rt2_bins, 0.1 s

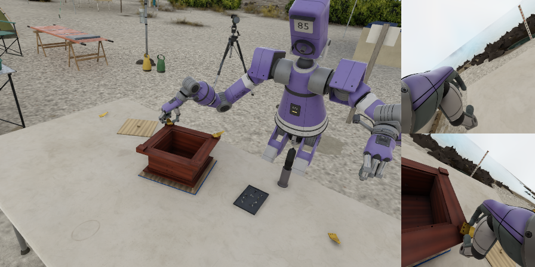R 472 -469 145, 3 -2 -100, 87 -49 3, 13, tips 18 28 106, 17 68 107, 6 45 63, -10 43 56. L 579 370 322, 35 2 -94, -94 -7 -35, 24, tips 16 -20 107, 16 -74 108, 6 -43 74, -10 -40 66. Base. Camera 1335 343 763, -71 -51 -49, -61 79 7

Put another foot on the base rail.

0 128 128 128 128 128 128 196 128 126 128 128 130 128 128 128 130 128 127 130 128 128 128 128 128 128 191 128 128 128 128 128 128 128 128 128 128 128 128 128 128 128
